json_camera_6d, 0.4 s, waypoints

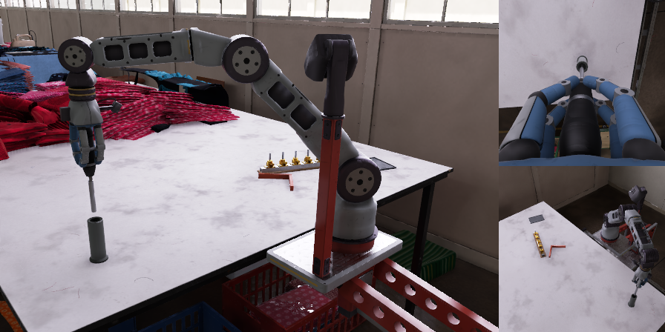R -394 -16 1115, -3 94 33, 60 28 -75, 4, tips 19 -10 146, 18 10 145, -18 10 145, -18 -11 146. Base. Camera 635, 2 -94 -33
{"arm": {"position": [-0.394, -0.016, 1.115], "rotation": [0.799, -0.180, 0.573, 0.601, 0.281, -0.749], "gripper": 0.004, "thumb": [0.019, -0.010, 0.146], "index": [0.018, 0.010, 0.145], "middle": [-0.018, 0.010, 0.145], "ring": [-0.018, -0.011, 0.146]}, "base": [0.000, 0.000, 0.000]}

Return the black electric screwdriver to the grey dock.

{"arm": {"position": [-0.394, 0.049, 1.137], "rotation": [0.794, -0.183, 0.580, 0.608, 0.279, -0.744], "gripper": 0.000, "thumb": [0.016, 0.005, 0.138], "index": [0.026, -0.012, 0.133], "middle": [-0.010, -0.012, 0.133], "ring": [-0.010, 0.012, 0.133]}, "base": [0.000, 0.000, 0.000]}
